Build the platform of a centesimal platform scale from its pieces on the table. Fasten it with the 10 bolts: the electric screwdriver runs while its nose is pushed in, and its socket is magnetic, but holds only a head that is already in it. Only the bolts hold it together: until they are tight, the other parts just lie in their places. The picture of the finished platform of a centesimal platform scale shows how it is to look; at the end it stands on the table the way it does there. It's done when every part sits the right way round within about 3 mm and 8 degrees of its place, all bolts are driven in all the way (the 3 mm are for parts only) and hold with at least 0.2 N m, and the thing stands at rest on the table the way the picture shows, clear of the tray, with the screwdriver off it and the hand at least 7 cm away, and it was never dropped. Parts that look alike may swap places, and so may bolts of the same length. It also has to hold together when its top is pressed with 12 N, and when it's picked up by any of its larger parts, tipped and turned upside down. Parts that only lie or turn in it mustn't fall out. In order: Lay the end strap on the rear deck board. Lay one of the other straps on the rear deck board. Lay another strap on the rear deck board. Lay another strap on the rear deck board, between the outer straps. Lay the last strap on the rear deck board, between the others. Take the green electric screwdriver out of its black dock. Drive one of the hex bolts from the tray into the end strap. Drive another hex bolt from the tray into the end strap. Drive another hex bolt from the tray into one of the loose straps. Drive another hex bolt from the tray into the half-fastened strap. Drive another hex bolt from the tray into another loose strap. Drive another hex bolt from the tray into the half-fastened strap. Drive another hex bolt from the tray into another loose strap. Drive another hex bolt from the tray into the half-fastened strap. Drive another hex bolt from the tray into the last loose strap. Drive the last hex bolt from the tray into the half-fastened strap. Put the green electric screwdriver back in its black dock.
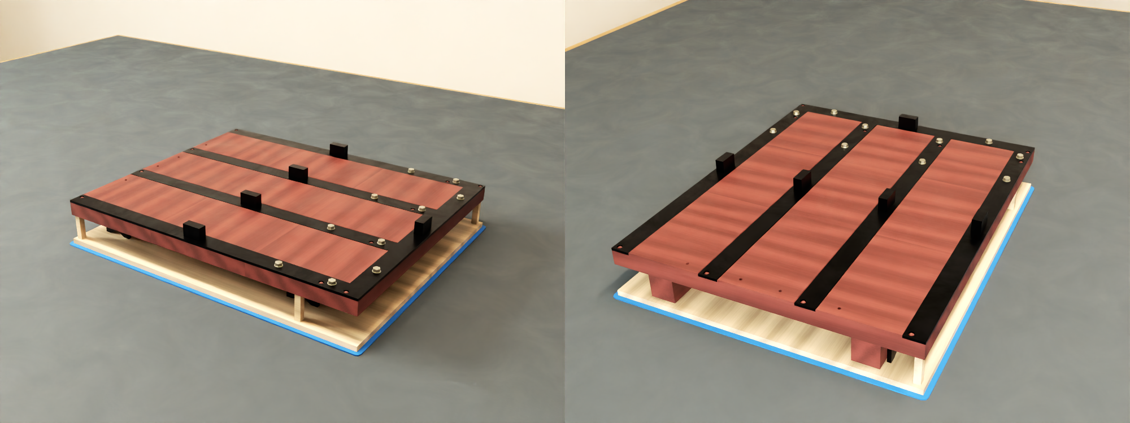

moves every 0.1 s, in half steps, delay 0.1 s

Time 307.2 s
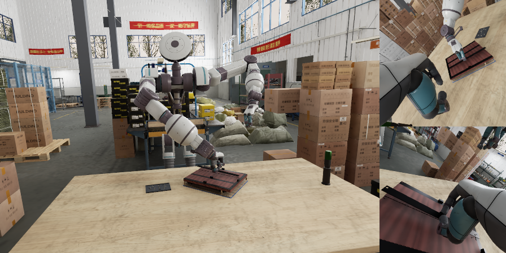C511 R539642604517597518563476574000t525544633i528567635m509556578e433526597 L599586657501599487545511589008t524462633i526421635m509446593e628469777

hold
hold
hold
hold
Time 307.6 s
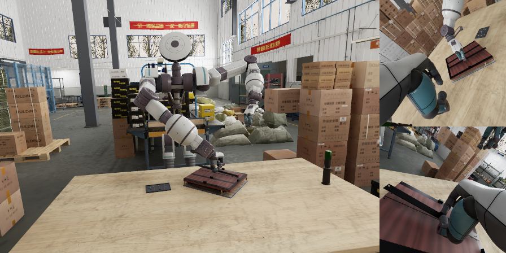C511 R539642604517597518563476574000t525544633i528567635m509556578e433526597 L599586657501599487545511589008t524462633i526421635m509446593e628469777

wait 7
R500502500500498500500
R502506499499494498500e499518502
R502510501499492496500t501508496
R500514500498492494500e495534505
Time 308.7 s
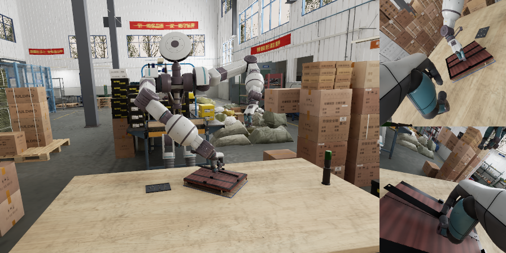C511 R539643604517597518561475575000t525544633i528567635m509556578e433528597 L599586657501599487545511589008t524462633i526421635m509446593e628469777

R501512498499494496500
R499514498e496528507
R501512502500498500500
hold
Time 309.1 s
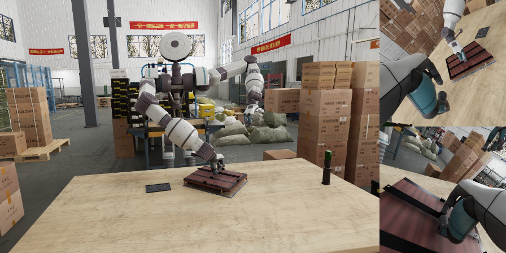C511 R539645604519596519557474578000t525544633i528567635m509556578e433534599 L599586657501599487545511589008t524462633i526421635m509446593e628469777

hold
hold
hold
R500500500
hold
